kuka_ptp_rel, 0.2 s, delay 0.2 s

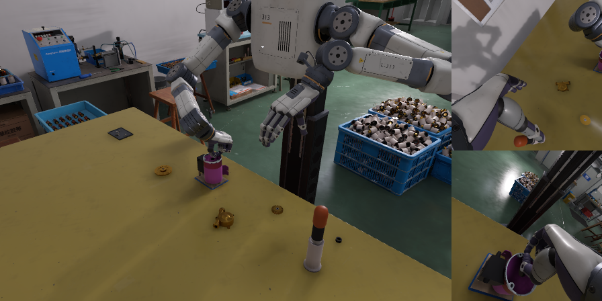R joints 47 19 -76 84 88 -102 -110, 358 -62 98, -7 -5 -100, -99 9 7, 0, tips 17 39 106, 19 51 108, 6 45 62, -10 43 56, -22 42 51. L joints 20 75 -18 135 66 -67 25, 430 270 333, 0 0 -100, -91 42 0, 96, tips 15 12 123, 21 -106 124, 4 -106 125, -13 -107 122, -28 -104 102. Torso joints 809. Base. Camera 1038 692 712, -59 -63 -50, -72 70 -2

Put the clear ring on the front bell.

R: GRIP(7.7)
R: SET_thumb({thumb_x -0.1, thumb_y -4.6, thumb_z 0.5})
R: SET_index({index_x -1.0, index_y 7.3, index_z -0.1})
R: SET_middle({middle_x 0.0, middle_y -1.3, middle_z 4.9})
R: SET_ring({ring_x 0.3, ring_y -0.8, ring_z 4.2})
R: SET_little({little_x -0.4, little_y -0.5, little_z 2.5})
